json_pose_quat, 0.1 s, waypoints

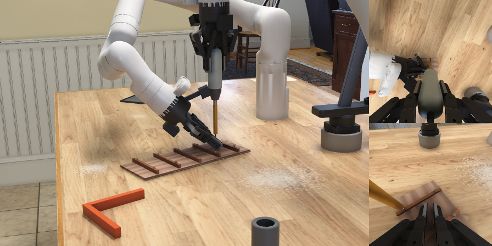R 324 -52 32, -72 13 -68, 17 99 0, 10. L 302 -100 222, 0 0 -100, -94 -35 0, 36. Camera 678 1230 450, -21 -94 -27, -97 22 -3
{"right": {"position": [0.324, -0.052, 0.032], "rotation": [0.400, -0.079, -0.913, -0.035], "gripper": 0.010}, "left": {"position": [0.302, -0.100, 0.222], "rotation": [0.002, 0.820, -0.572, 0.000], "gripper": 0.036}}

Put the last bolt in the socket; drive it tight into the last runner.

{"right": {"position": [0.324, -0.053, 0.028], "rotation": [0.400, -0.079, -0.912, -0.034]}, "left": {"position": [0.302, -0.100, 0.220], "rotation": [0.001, 0.816, -0.577, 0.000], "gripper": 0.026}}
